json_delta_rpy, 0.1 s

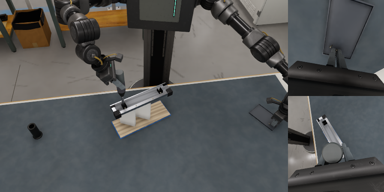R 612 -130 342, -11 51 -86, 97 26 3, 37. L 524 657 15, 0 0 -100, -71 71 0, 7. Base. Camera 1267 30 1099, -62 -6 -78, -10 99 1

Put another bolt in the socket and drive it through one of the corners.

{"right": {"grip": 0.25}, "left": {"grip": 0.05}}
